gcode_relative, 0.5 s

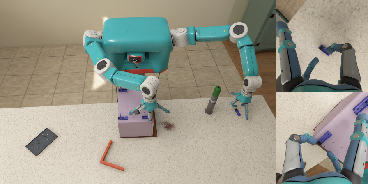R 534 47 193, 0 0 -100, -100 -1 0, 40, tips 0 -27 111, 94 0 110, 0 27 111, -96 0 109. L 392 609 40, 0 0 -100, -13 99 0, 30, tips 0 22 112, 95 0 110, 0 -22 111, -96 0 109. Base. Camera 1151 -21 1088, -65 2 -76, 3 100 -1

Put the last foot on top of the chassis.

T1 G91 G1 X0.0 Y0.0 Z0.0 A0.0 B0.0 C0.0 S40.2
T1 M100 (index) 1.1 0.0 -0.8
T2 G91 G1 X1.8 Y-0.4 Z-8.1 A0.2 B0.2 C0.3 S30.1
